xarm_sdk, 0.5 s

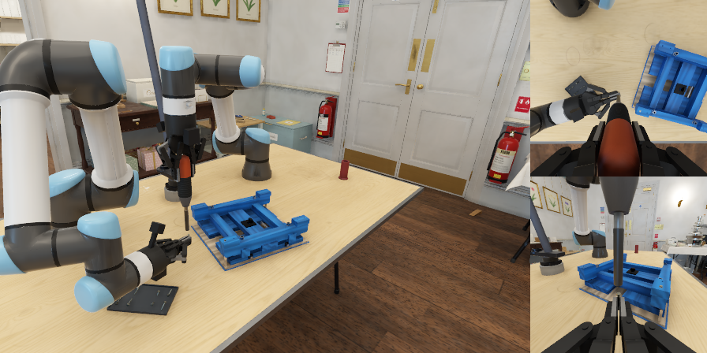R 429 -256 98, -26 96 -13, 96 27 1, 2. L 423 -238 307, -1 1 -100, 0 100 1, 36. Camera 1106 -685 624, -62 69 -38, 73 68 4
right.set_servo_cartesian([428.5, -256.1, 97.5, 176.0, -82.7, 109.4])
right.set_gripper_position(17)
left.set_servo_cartesian([423.0, -238.2, 307.1, 179.6, -0.4, -179.8])
left.set_gripper_position(361)

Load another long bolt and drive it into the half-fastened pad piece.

right.set_servo_cartesian([428.7, -254.7, 104.5, 177.0, -85.3, 108.3])
right.set_gripper_position(0)
left.set_servo_cartesian([423.1, -237.9, 308.5, 179.6, -0.4, -179.8])
left.set_gripper_position(9)
